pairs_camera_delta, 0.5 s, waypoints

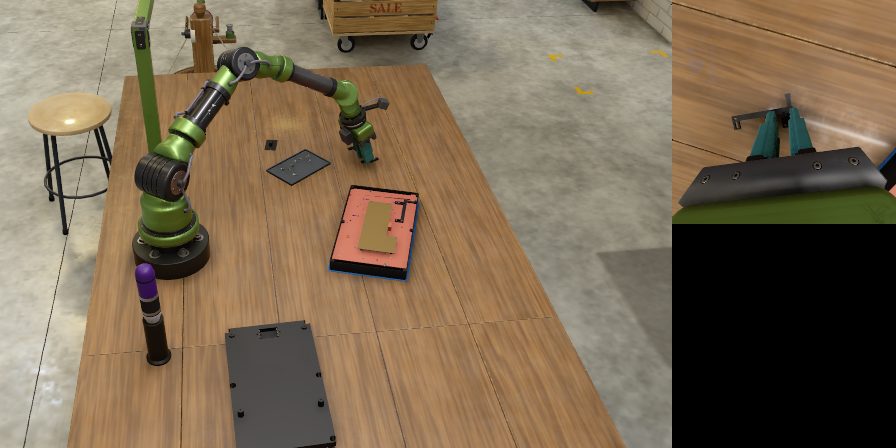R 79 -186 2085, 25 64 73, 57 51 -64, 18. Camera 1902, 3 -79 -61

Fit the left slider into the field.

position x=+0 y=+4 z=+3 rotation rx=+0.4 ry=+0.2 rz=-0.1 grip=-1
